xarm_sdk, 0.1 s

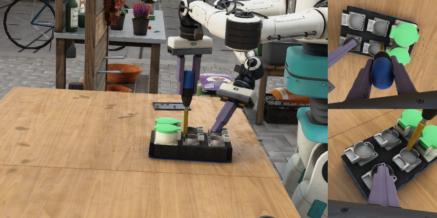R 349 117 827, 42 57 -71, 80 -60 0, 0. L 447 144 958, 1 -6 -100, 88 47 -3, 36. Base. Camera 337 1789 1363, 10 -96 -27, -99 -12 6
right.set_servo_cartesian([348.6, 116.8, 827.0, -179.9, -45.0, 53.0])
right.set_gripper_position(0)
left.set_servo_cartesian([447.5, 143.7, 958.5, -178.6, 3.3, 118.1])
left.set_gripper_position(238)
base.move(0.0, 0.0, 0.0)

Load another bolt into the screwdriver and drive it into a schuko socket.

right.set_servo_cartesian([346.2, 114.0, 809.3, -179.5, -43.1, 52.7])
left.set_servo_cartesian([448.5, 144.0, 964.5, -179.0, 3.8, 118.0])
left.set_gripper_position(174)
base.move(0.0, -0.1, 0.0)
